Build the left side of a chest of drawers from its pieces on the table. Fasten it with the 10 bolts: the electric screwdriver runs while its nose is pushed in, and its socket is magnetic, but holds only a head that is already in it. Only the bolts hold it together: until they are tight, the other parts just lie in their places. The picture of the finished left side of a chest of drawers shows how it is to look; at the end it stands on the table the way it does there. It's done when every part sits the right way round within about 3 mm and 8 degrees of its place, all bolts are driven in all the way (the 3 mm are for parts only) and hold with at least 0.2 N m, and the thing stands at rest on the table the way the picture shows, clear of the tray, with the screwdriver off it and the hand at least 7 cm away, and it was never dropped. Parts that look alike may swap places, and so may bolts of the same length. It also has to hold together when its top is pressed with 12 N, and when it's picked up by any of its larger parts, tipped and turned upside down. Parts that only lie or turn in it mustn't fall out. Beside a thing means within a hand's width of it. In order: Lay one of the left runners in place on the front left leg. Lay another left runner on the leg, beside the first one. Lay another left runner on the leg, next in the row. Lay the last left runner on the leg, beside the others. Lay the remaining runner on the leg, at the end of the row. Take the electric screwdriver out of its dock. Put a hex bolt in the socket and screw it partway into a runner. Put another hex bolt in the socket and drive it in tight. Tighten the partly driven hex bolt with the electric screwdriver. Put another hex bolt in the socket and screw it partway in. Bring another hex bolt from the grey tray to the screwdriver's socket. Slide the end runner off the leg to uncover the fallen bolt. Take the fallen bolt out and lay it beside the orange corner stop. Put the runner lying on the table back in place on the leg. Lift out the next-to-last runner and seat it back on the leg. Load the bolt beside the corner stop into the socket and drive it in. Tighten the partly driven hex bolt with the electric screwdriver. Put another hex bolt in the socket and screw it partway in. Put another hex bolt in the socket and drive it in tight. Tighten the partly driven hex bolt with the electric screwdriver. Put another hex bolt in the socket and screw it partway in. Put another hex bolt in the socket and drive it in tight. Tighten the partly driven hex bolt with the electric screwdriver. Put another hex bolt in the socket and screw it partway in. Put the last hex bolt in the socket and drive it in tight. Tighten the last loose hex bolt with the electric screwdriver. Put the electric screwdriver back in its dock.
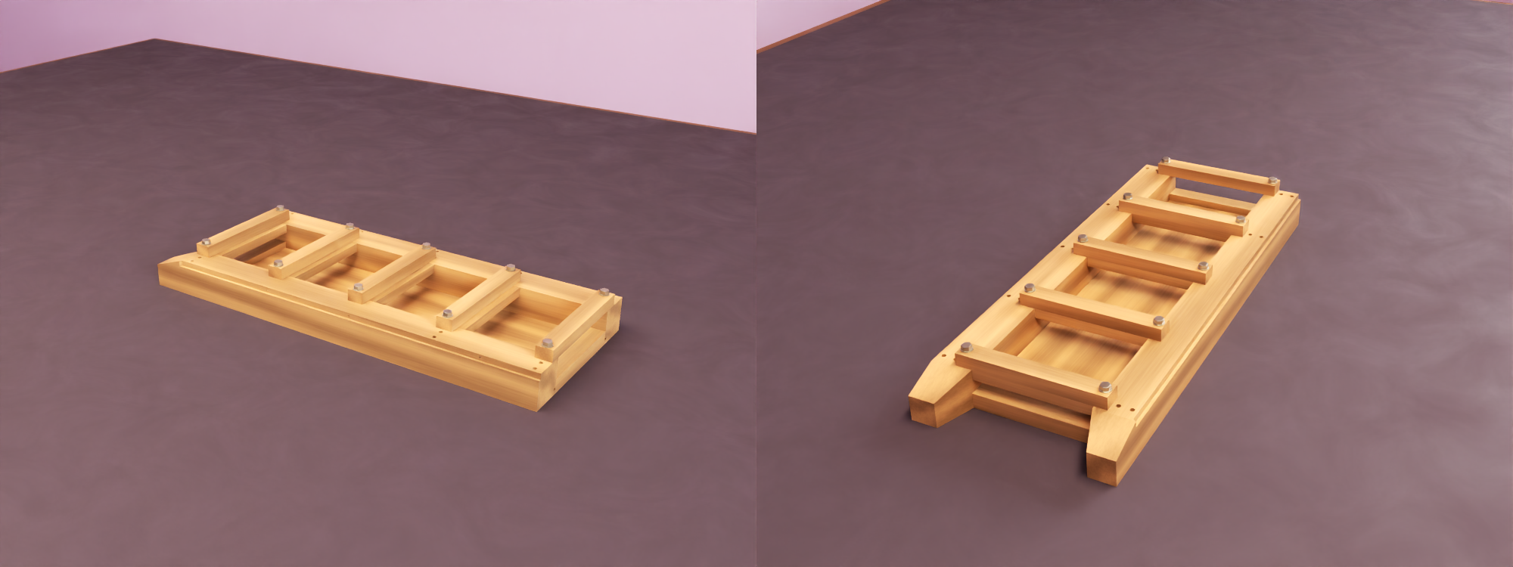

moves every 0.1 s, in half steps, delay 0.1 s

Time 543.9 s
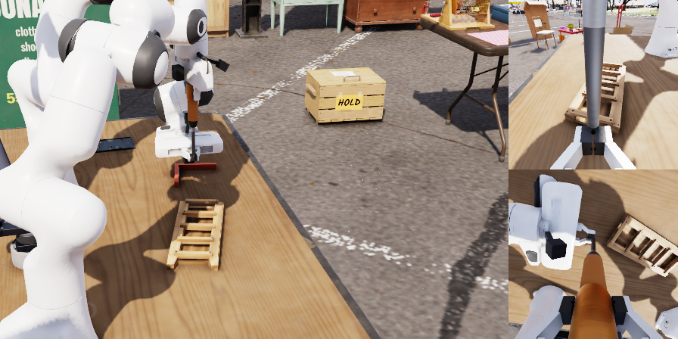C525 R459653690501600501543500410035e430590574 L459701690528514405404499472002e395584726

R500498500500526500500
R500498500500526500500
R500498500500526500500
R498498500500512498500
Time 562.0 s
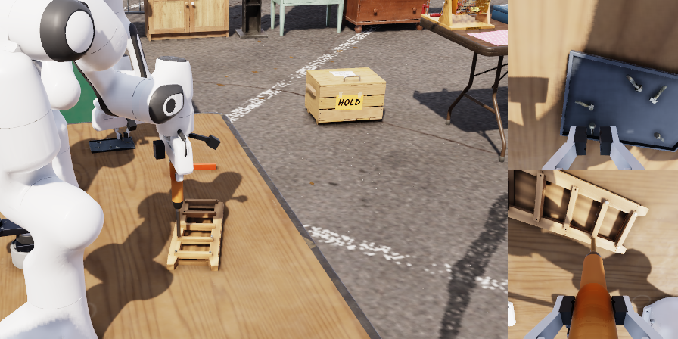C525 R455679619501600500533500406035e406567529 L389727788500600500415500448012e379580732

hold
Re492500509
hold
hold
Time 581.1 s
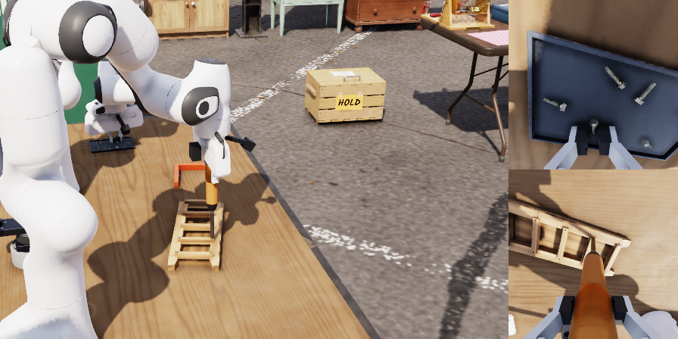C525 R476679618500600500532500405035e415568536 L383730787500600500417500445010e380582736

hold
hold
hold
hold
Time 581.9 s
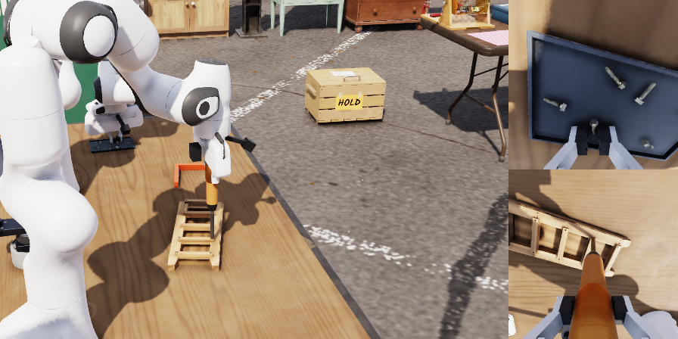C525 R476680618500600500532500405035e415568536 L383730787500600500417500445010e380582736

hold
R500510498
R498510498502502498500
hold
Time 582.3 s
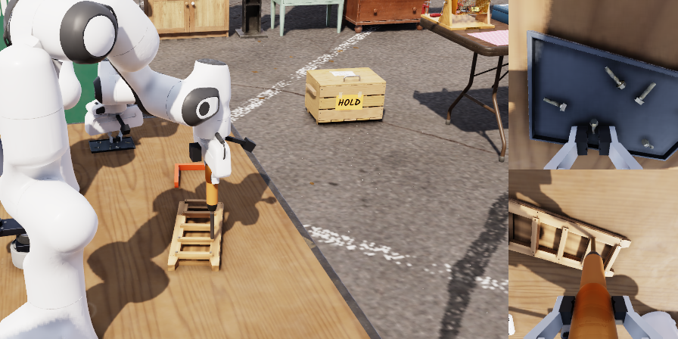C525 R476680618500600501533501406035e415568536 L383730787500600500417500445010e380582736

hold
hold
hold
R500510500
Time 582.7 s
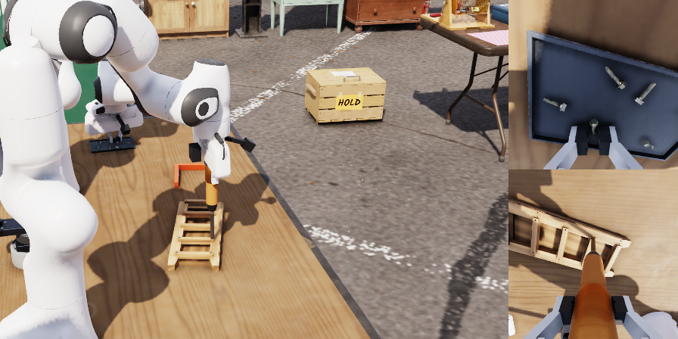C525 R476680618500600501533500406035e415568536 L383730787500600500417500445010e380582736

hold
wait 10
Le515504497
hold
hold
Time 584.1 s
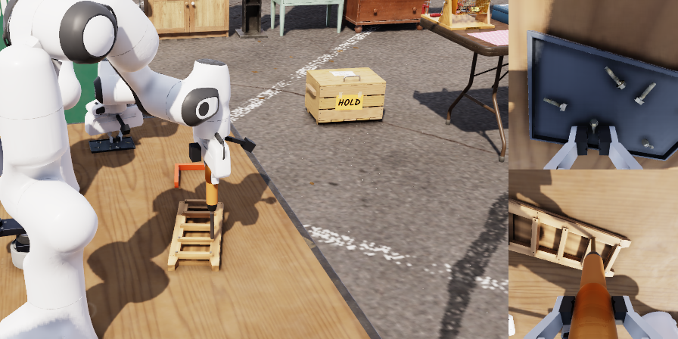C525 R476680618500600501533500405035e415568536 L383730787500600500417500445010e382583735

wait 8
L500500500
L500498500
hold
hold
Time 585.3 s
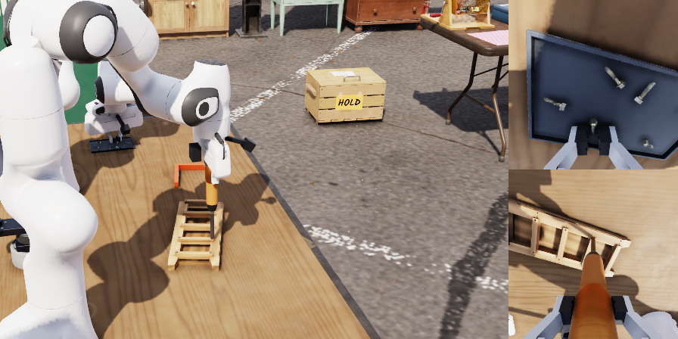C525 R476680618500600501533500405035e415568536 L383730787500600500417500445010e382582735

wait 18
L500500500500500500490
hold
hold
L500494500
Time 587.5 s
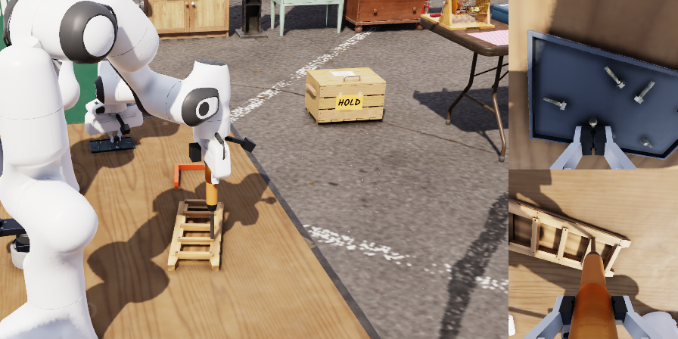C525 R476680618500600501533500405035e415568536 L383730787500600500417500445002e382582735

L500486500
L500476500
L500474500
L500484500
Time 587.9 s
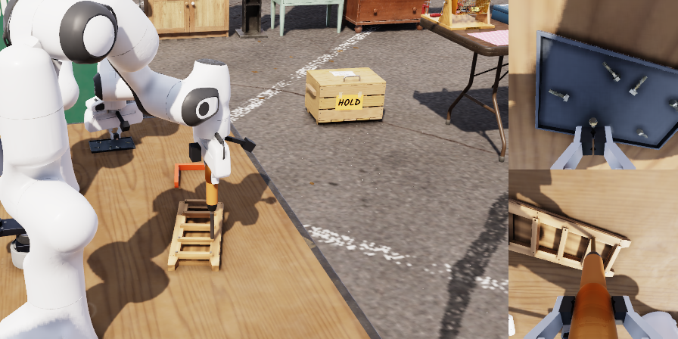C525 R476680618500600500533500405035e415568536 L383726787500600500417500445002e381579731

hold
hold
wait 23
R498504508496500497500 L504496499
R496496520491500496500 L509490498498500500500
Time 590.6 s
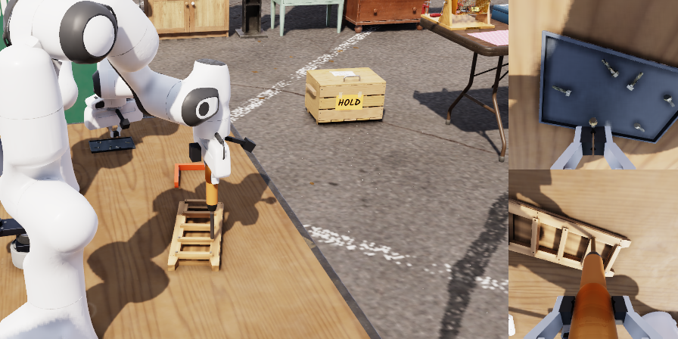C525 R476680618500600500533500405035e416568536 L383725787500600500417500445002e380579730

R490496539481500494500 L522484490493500497500
R488506553471500492500 L540482483487500491500
R484510560467498492500e552528559 L562482473480500488500
R487512559467498492500 L579480462474500485500
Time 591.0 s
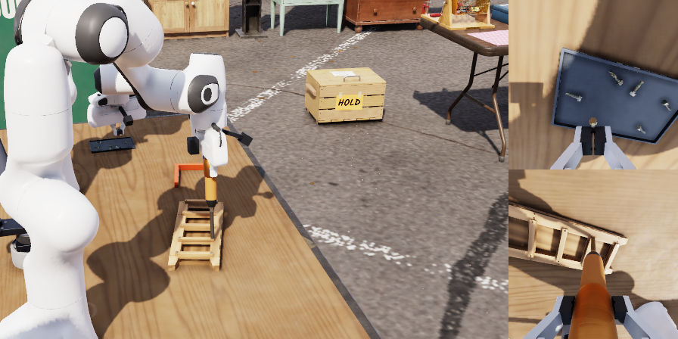C525 R474680627506598480532479407035e423572546 L389722784504600493417500445002e379576726

R487516557469500492500 L591480452471502482500
R487518555469500492500 L598482448469502480500
R491512537478498496500 L597484443467500481500
R495500513490498498500 L591482440467500479500
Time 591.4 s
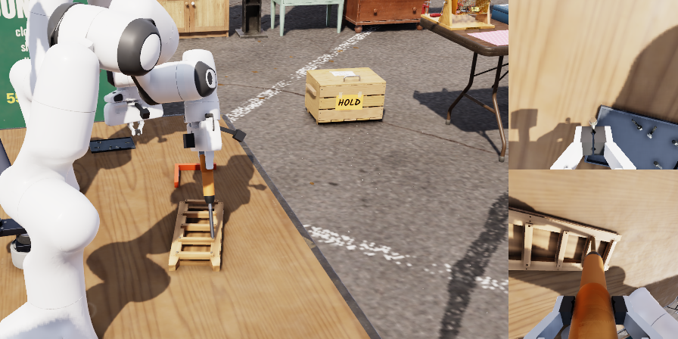C525 R471683638511589457530456416035e432582560 L409718774516595473416499445002e379576723

R499490504 L584480435469500480500
R497484507 L581478428469500480500
R495476517501494504500 L578478421469502480500
R493468527505488507500 L573480416467502479500
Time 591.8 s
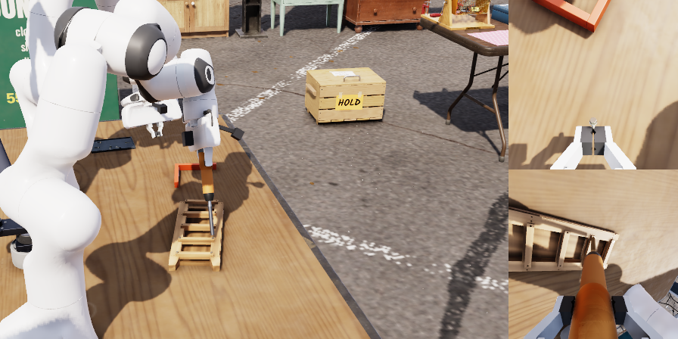C525 R471681640512589455531454417035e432581561 L427714760529583453416498446002e381576722

R492458543508482512500 L570482414467500479500
R489452555510476514500 L566482413469500480500
R488450563511470516500 L558482409469500480500
R485450566513468517500 L553480406467500479500
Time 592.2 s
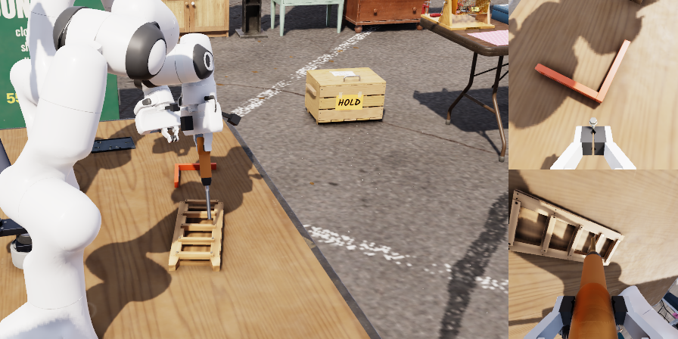C525 R469672650510592463548463420035e432582562 L442710741539566436415498447002e384576721

R487450569515466515500 L547480403467500479500
R486450571515466515500 L541480402469500480500
R485450568516466513500 L535480401469500480500
R484454564516464513500 L530480398469500480500
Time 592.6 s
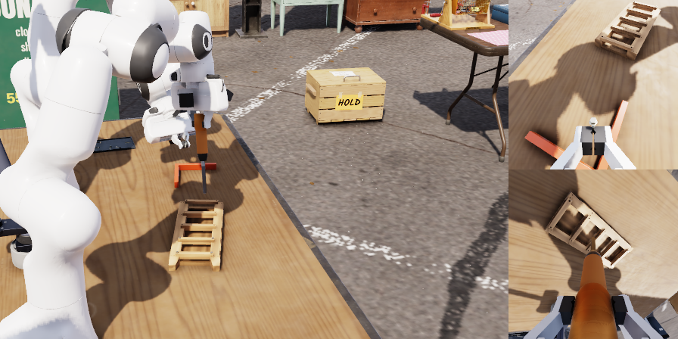C525 R466661664506597475571478433035e433585565 L451706720546544423415499448002e388578720

R482454564516464511500 L524482397469500482500
R484456564517464509500 L519486400473498483500
R485458566517464507500 L516490416476498485500
R487460565517466507500 L515490432482500490500
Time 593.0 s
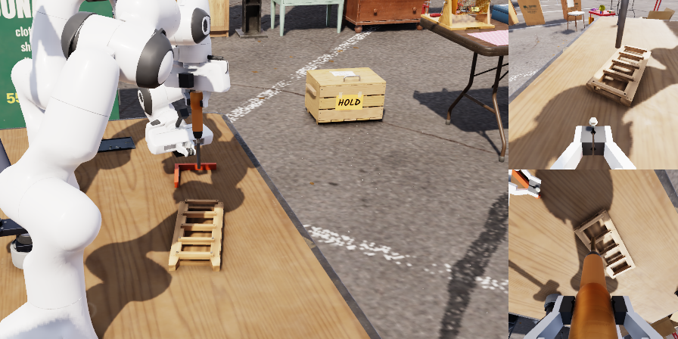C525 R462652678503599489588492454035e434588569 L456702699551521417415500448002e393580720

R489470555515470507500 L511494455489500494500
R489480545513474505500 L507498473
R492496533510482502500
R496506522506490501500 L501502496
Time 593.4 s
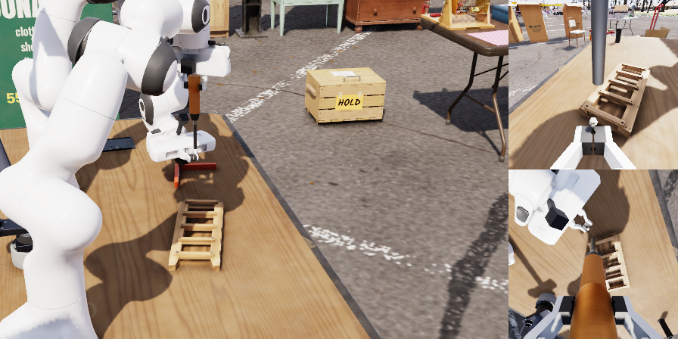C525 R460646690500600499596500474035e435592573 L459701690552513415415500448002e395581719

R498508508
R500508502
R500504500
hold
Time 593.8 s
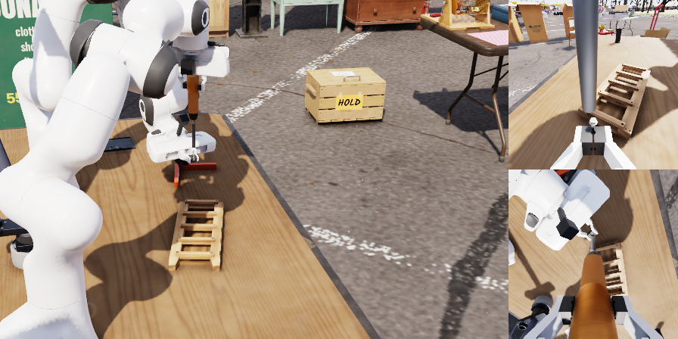C525 R459648691500600501597500476035e436593573 L459701690552513415415500448002e395581719

hold
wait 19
R500500498
R499508494
R500520492
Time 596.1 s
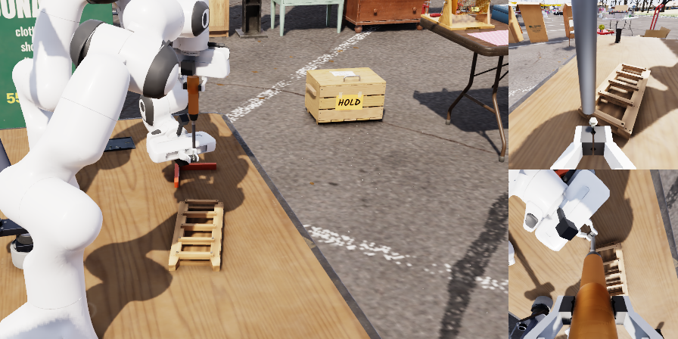C525 R459649691500600501597500476035e436592573 L459701690552513415415500448002e395581719

R499520494
R499514496 L500498500
R500506498
R500504500
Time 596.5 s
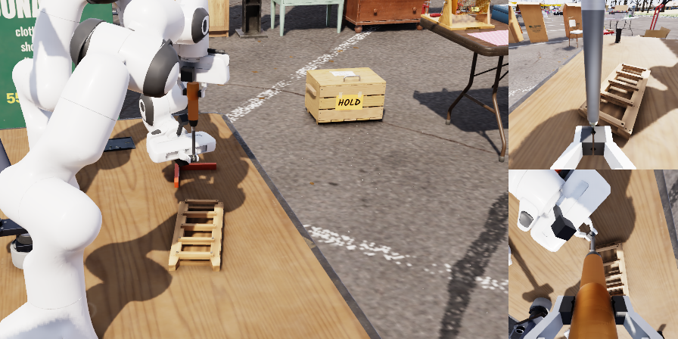C525 R459653690500600501597500476035e436592572 L459701690552514415415500448002e395581719

R500504500
R500504500
R500504500500508500500
R500504500500520500500
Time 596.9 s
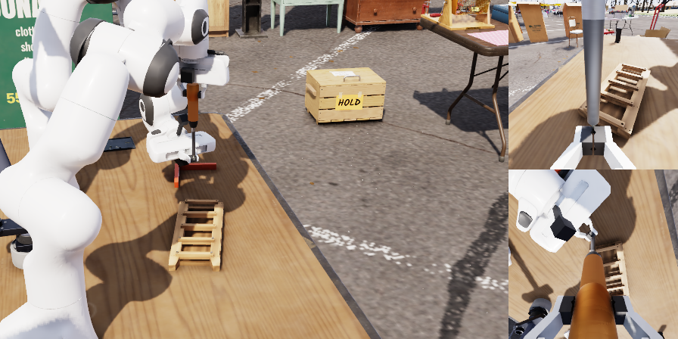C525 R459653690500600501597501475035e436592572 L459701690552514415415499448002e395581719

R500502500500528500500
R500500500500528500500
R500500500500526500500
R498500500500526500500
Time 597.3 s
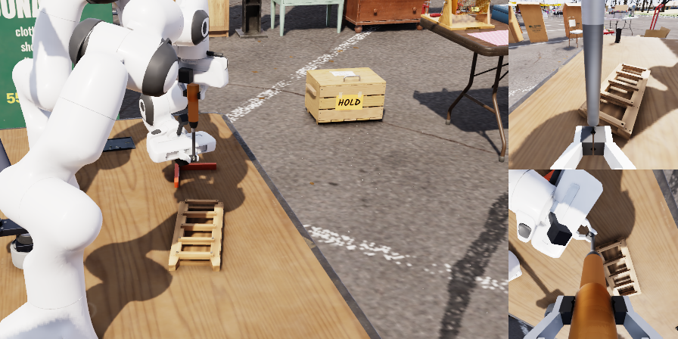C525 R459654690500600501590501457035e435592572 L459701690552514415415500448001e395581719

R500500500500528500500
R500500500500528500500
R500500500500526500500
R498500500500526498500
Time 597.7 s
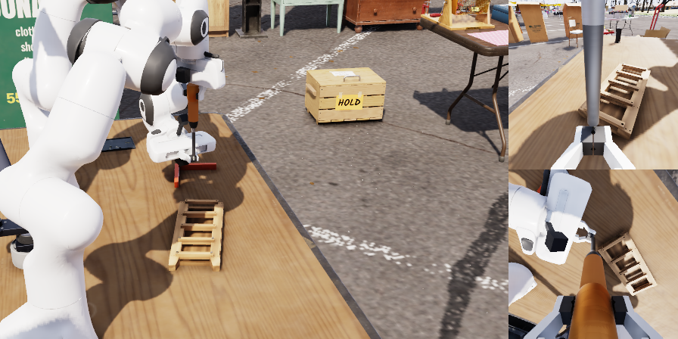C525 R459654690500600501579501439035e434591572 L459701690552514415415500448002e395581719

R500500500500528500500
R500500500500528500500
R500500500500526500500
R498500500500526500500
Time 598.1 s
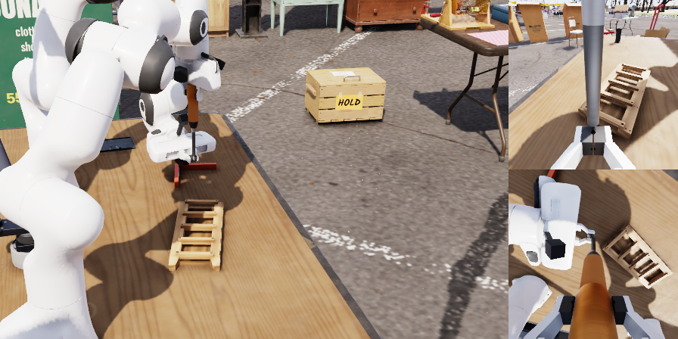C525 R459654690500600501564501424035e433591573 L459701690552514415415500448001e395581719

R500500500500526500500
R500500500500526500500
R500500500500528500500
R500500500500528500500
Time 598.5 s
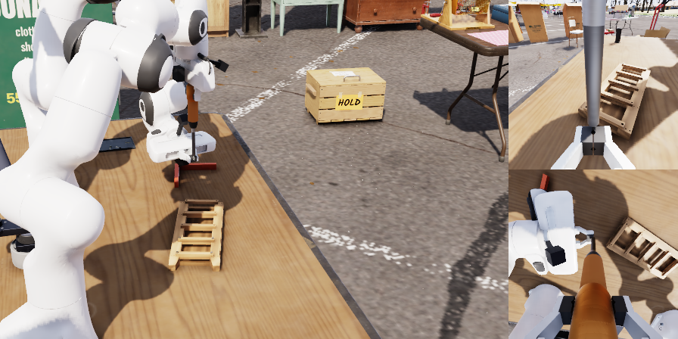C525 R459654690500600501548500412035e432591573 L459701690552514415415500448002e395581719

R500500500500526500500
R498500500500526498500
R500500500500526500500
R502500500500526500500
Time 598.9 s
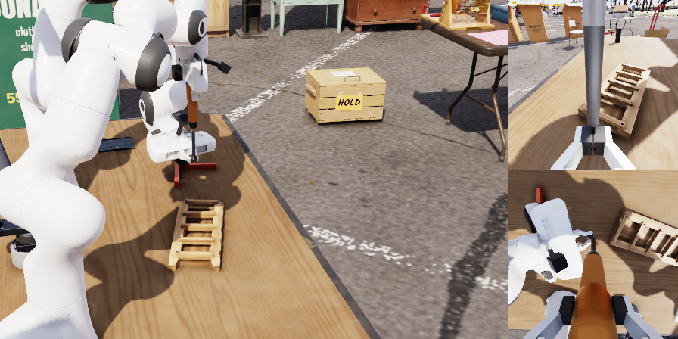C525 R459654690501600501528500404035e431590573 L459701690552514415415500448001e395581719

R502500500500512500500
R500500500500494500500
R500500500500486500500
R500500500500486500500
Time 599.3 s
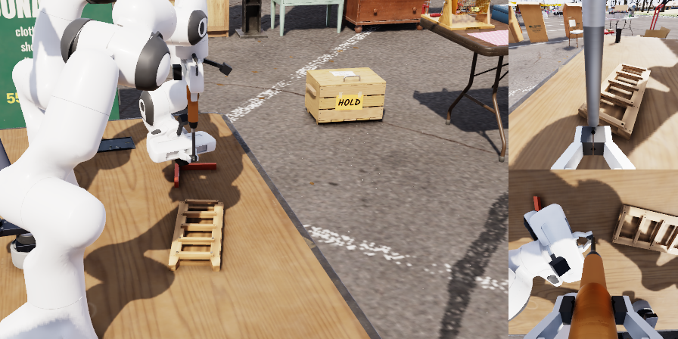C525 R459654690500600501524501403035e432591573 L459701690552514415415500448001e395581719

R498502500500488498500
R500502500500490500500
R500500500500494500500
hold
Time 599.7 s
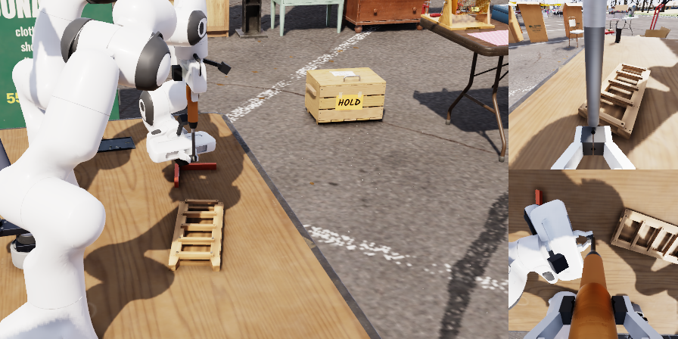C525 R459654690500600501532500405035e432591573 L459701690552514415415499448001e395581719

R500500500
hold
Re480496506
hold
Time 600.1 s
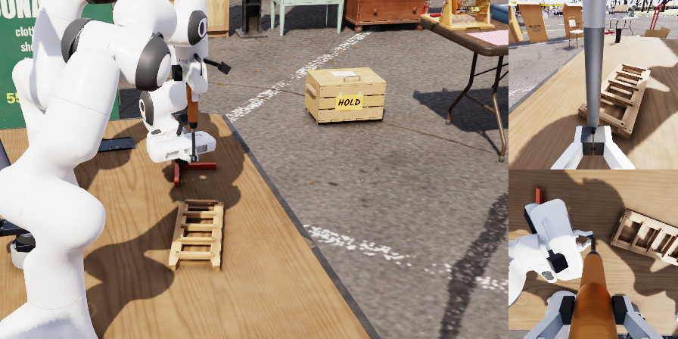C525 R459654690500600501532501405035e430590573 L459701690552514415415500448001e395581719

hold
hold
hold
hold
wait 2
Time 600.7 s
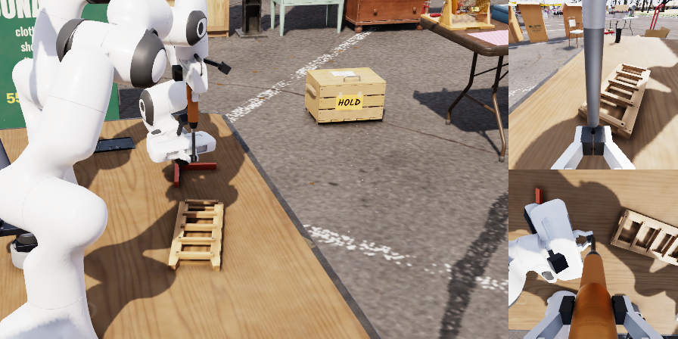C525 R459654690501600501532501405035e429590574 L459701690552514415415500448001e395581719

hold
hold
hold
hold
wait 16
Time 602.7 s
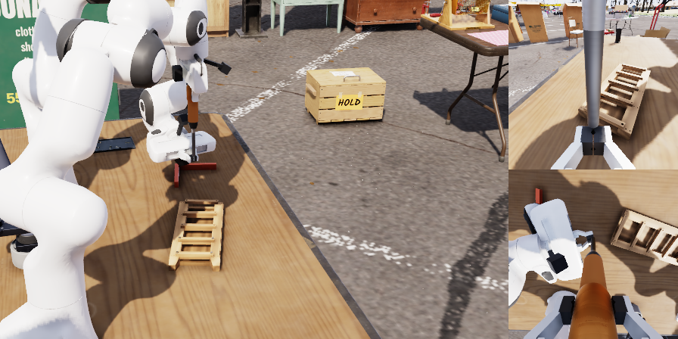C525 R459654690501600501532501405035e429590574 L459701690552514415415500448002e395581719

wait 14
L500500500500500500514
L500500500500500500508
L500500502
L495498507
L491500517502500500500
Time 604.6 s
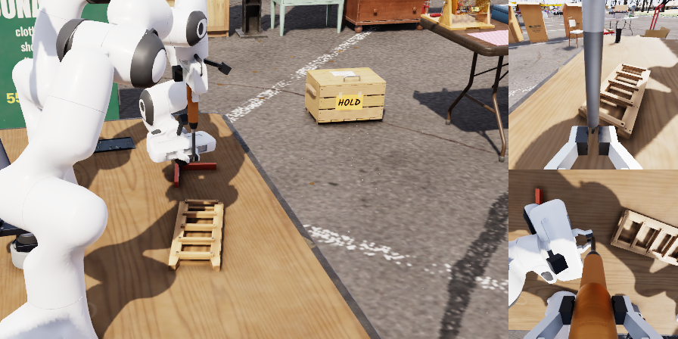C525 R459654690501600501532500405035e429590574 L458701691552514415415500448010e394581719

L488502528507502497500
R501498496 L486506542513502494500
R505502487 L484510562524504490500
R510504471 L481514578535508486505
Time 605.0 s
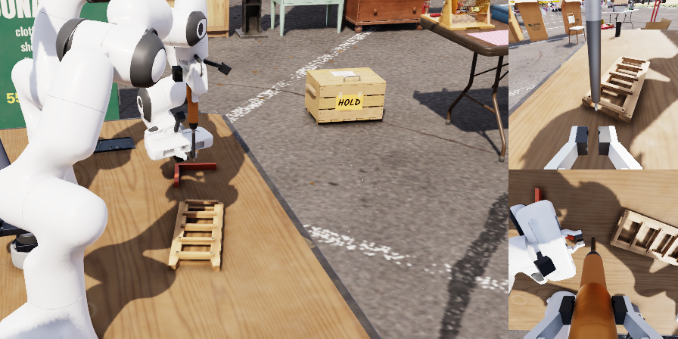C525 R459655689501600501532501405035e429589573 L455702700551520416414508450010e392580721

R516510450 L481518590544512482500
R519514432 L479520596550514481500
R526518417 L477520597552518482500
R530518408 L472520594554520482497
